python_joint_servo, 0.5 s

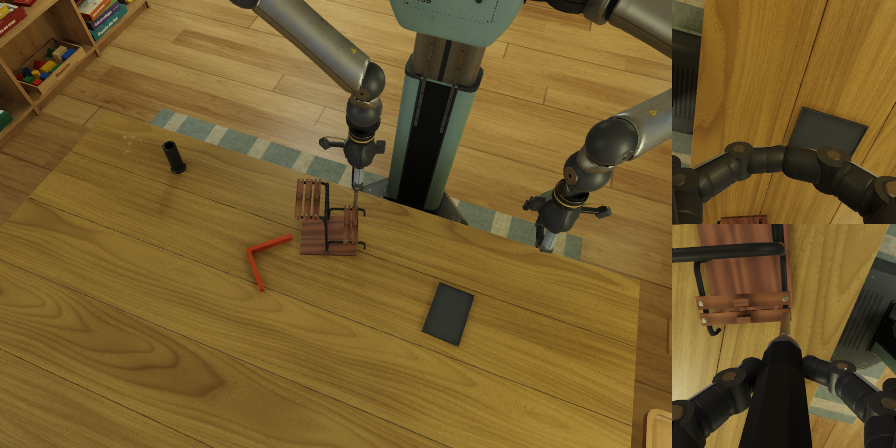R joints 103 19 -126 119 -58 -5 -15, 405 -97 204, 2 -2 -100, -93 -35 -1, 21, tips 0 -21 144, 23 78 145, 0 18 145, -23 77 145. L joints 91 64 -99 113 -82 -3 -31, 455 344 261, -1 0 -100, 98 19 -1, 0, tips 0 7 127, 23 -88 141, 0 -4 130, -23 -80 144. Torso joints 862. Base. Camera 1106 123 1143, -50 -20 -85, -37 93 0
right.servo_j([1.794, 0.331, -2.202, 2.082, -1.005, -0.094, -0.269])
right.gripper.move(0.021)
right.move_thumb(0.000, -0.021, 0.144)
right.move_index(0.023, 0.078, 0.145)
right.move_middle(0.000, 0.018, 0.145)
right.move_ring(-0.023, 0.077, 0.145)
left.servo_j([1.581, 1.121, -1.727, 1.973, -1.432, -0.050, -0.536])
left.gripper.move(0.000)
left.move_thumb(0.000, 0.007, 0.127)
left.move_index(0.023, -0.088, 0.141)
left.move_middle(0.000, -0.004, 0.130)
left.move_ring(-0.023, -0.080, 0.144)
torso.move(0.862)
base.move(0.000, 0.000, 0.000)

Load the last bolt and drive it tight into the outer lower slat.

right.servo_j([1.759, 0.281, -2.219, 2.088, -1.016, -0.184, -0.214])
right.gripper.move(0.006)
right.move_thumb(0.000, -0.001, 0.136)
right.move_middle(0.000, -0.010, 0.131)
left.servo_j([1.581, 1.117, -1.727, 1.967, -1.432, -0.050, -0.537])
left.move_thumb(0.000, 0.005, 0.127)
left.move_index(0.023, -0.091, 0.138)
left.move_middle(0.000, -0.001, 0.127)
left.move_ring(-0.023, -0.081, 0.144)
